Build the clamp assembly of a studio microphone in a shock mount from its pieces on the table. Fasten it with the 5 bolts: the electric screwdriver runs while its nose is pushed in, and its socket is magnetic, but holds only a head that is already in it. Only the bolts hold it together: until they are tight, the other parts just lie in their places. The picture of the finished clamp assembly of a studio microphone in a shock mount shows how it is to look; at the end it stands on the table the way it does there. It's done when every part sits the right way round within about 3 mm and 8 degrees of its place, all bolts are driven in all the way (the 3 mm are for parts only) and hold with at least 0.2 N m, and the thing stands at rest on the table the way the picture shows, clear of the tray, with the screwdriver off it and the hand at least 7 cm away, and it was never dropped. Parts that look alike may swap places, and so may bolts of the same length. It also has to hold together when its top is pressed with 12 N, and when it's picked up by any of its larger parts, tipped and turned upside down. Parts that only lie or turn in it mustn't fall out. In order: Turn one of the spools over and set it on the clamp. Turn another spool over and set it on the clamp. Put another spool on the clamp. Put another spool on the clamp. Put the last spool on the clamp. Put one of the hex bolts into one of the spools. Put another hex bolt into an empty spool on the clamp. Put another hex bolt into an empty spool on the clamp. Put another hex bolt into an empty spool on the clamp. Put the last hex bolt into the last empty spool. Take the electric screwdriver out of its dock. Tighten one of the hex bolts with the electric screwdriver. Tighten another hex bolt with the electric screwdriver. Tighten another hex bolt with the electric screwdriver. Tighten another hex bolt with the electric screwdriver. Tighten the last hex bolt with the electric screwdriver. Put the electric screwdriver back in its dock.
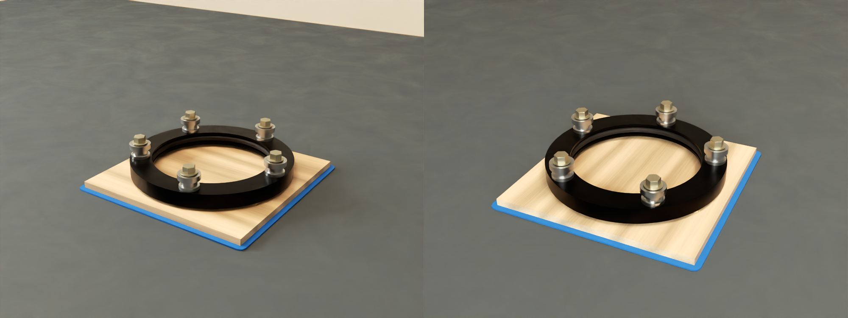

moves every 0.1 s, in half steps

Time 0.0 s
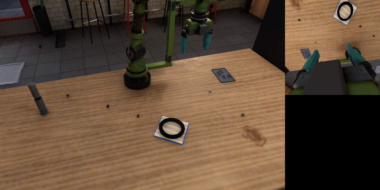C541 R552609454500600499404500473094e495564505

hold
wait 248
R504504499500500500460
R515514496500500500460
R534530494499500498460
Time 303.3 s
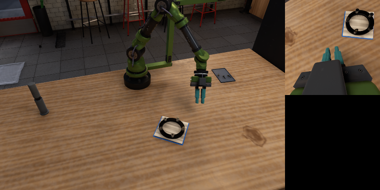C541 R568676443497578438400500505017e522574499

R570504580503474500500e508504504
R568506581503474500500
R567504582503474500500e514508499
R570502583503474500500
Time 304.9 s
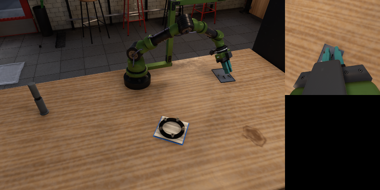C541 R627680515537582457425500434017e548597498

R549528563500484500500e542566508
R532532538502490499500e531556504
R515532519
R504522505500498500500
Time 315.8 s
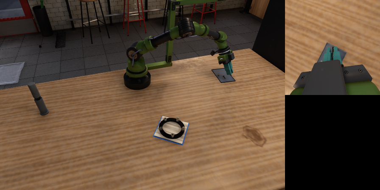C541 R627681510535588468431501428010e547599491

R448484414523492520500
R444490415523494520500e445492416
R441494414522494521500
R438496414522494521500
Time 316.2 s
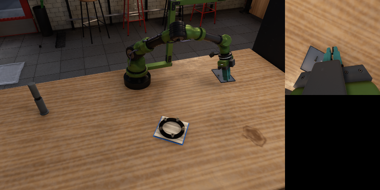C541 R617678494525595483434504425010e535596473

R437494412522494521500
R434494415522494521500e446512441
R430496417522494521500
R426498421522494521500
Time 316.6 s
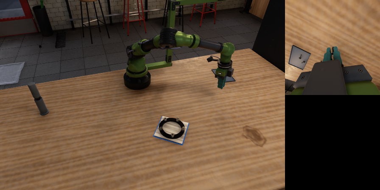C541 R601677473508600502437506422010e523598460

R425498424520494522500
R423498428520494522500
R420498430521494524500e469514473
R416496431521494524500
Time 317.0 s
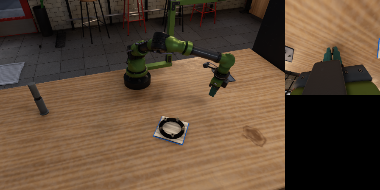C541 R584677457491598518439509421010e515600454

R414492435521494524500
R411490440518494524500
R407492443518496524500e480508488
R405494447520496525500
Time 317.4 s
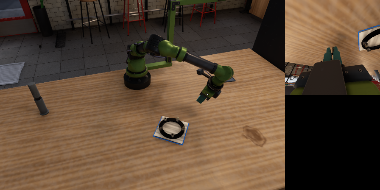C541 R565675444474591531440510420010e509601451

R402496452520494525500
R399496455518494526500
R399498455518494526500
R398504457518494526500e494516489
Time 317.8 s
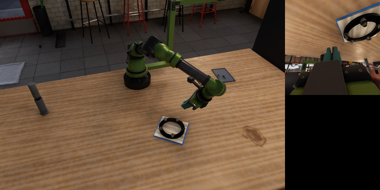C541 R543674434457579543441511420010e507602449

R400512459517496525500
R415520465513496520500
R438528475507496512500
R465532487502498506500
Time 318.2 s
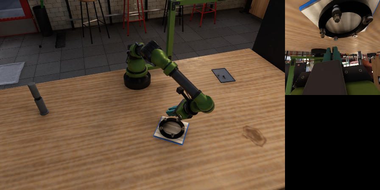C541 R526677427446568549441511420010e505606447

R486530495
R499520498
hold
hold
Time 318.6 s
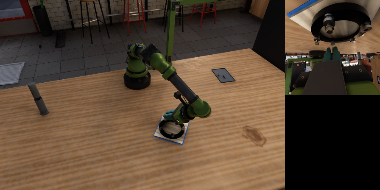C541 R523682426445567549441511420010e505609445

hold
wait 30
R500502500
R499506498
R500506500
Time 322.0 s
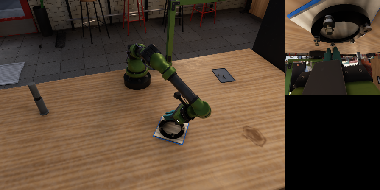C541 R523683426445567549441511420010e505609445

R500504500
R500504500
hold
R500502500
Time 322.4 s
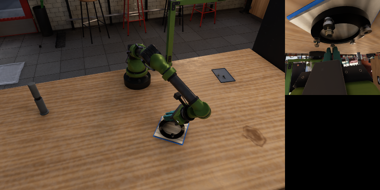C541 R523684426445567549441511420010e505609445

R500502500
R500504500
R500504500
R500506500
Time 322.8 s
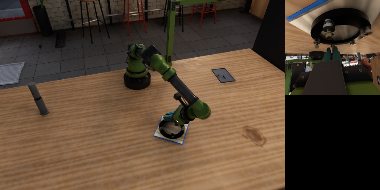C541 R523684426445567549441511420010e505610445

R502506499
R502506499
R499506498
R499506498
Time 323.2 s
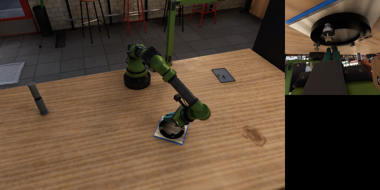C541 R523686426445567549441511420010e505611444

R500506500
hold
hold
hold
hold
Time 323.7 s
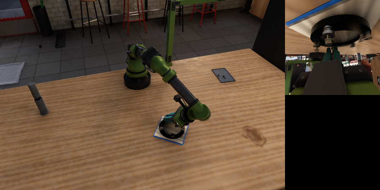C541 R523686426445567549441511420010e505611444

Re559472533
hold
hold
hold
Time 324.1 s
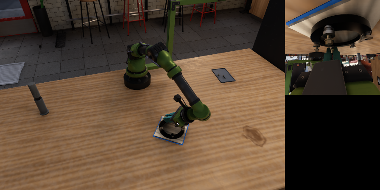C541 R523686426445567550441511420010e513608448

hold
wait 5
R500500500500500500514
R500500500500500500510
hold
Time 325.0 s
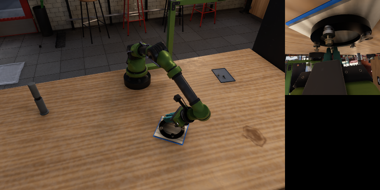C541 R523686426445567549441511420010e513608448

hold
hold
hold
hold
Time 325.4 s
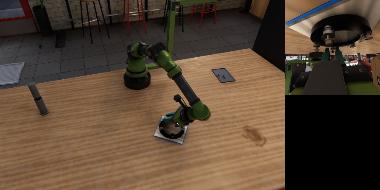C541 R523686426445567549441511420020e513608448

hold
hold
hold
hold
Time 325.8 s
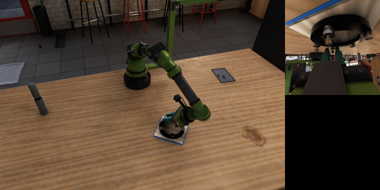C541 R523686426445567549441511420020e513608448

hold
hold
hold
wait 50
R505488496
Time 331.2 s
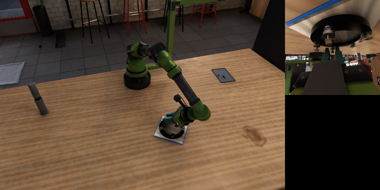C541 R523686426445567550441511420020e513608448

R509474493
R526464498498502497500
R545462506495504494500
R571468523490506487500
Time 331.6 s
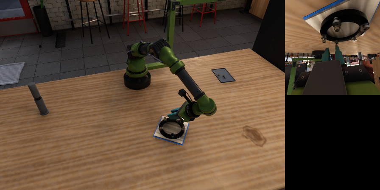C541 R531679426448570549440511421020e515605451

R591478538485510481500
R597486549480514478500
R596494555479516476500
R594498559479516476500e493464523
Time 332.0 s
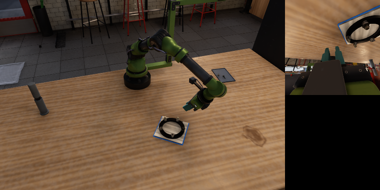C541 R551676437465584541434510425020e515598456

R594498562479516476500
R591498561478516479500
R591500561477516480500
R588502564475516481500
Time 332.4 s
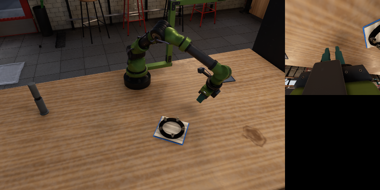C541 R569676449481593531429509431020e516591463

R586500568475516481500
R582500570475516481500
R579502573475516481500
R576502575474516482500
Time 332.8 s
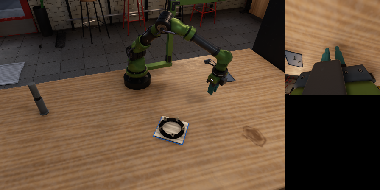C541 R589677466499599512421506439020e521585473

R573502575473516485500
R567504577473516485500e535492554
R564504582473516485500
R560502587475516487500
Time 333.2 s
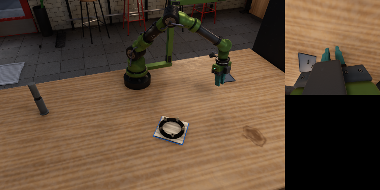C541 R604677484510599491415504447020e529583485

R559502586473516488500
R555504584473516488500e548516572
R554506585474516490500e550528558
R549510586473516491500e555542551
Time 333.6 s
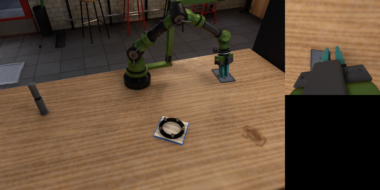C541 R614678500515595473410501455020e539586500

R548514587473516491500e560560542
R540522580477514493500e562576520
R533532568484510495500e561588503
R520534542489506496500e543574494
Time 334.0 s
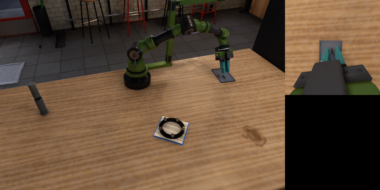C541 R624684519516588455406499466020e553602506

R509530518
R504518505e509520493
hold
hold
